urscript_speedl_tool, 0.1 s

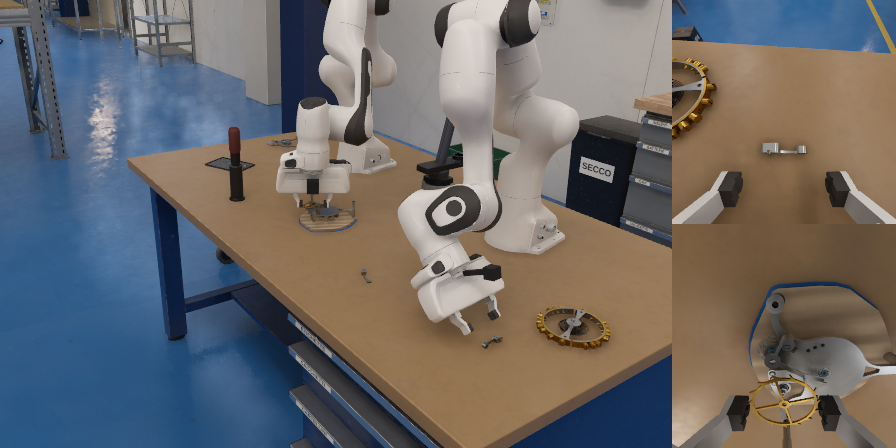R -51 652 1626, 1 100 0, 100 0 2, 58. L 298 674 1071, 48 67 -57, -77 0 -64, 70. Camera 713, 1 40 92, 100 -2 0

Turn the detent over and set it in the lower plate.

speedl(in_tool([-0.008, -0.002, 0.016, 0.00, 0.00, 0.00]), a=5) # right
rq_move(96) # right
speedl(in_tool([0.000, 0.000, 0.000, 0.00, 0.00, 0.00]), a=5) # left
rq_move(33) # left
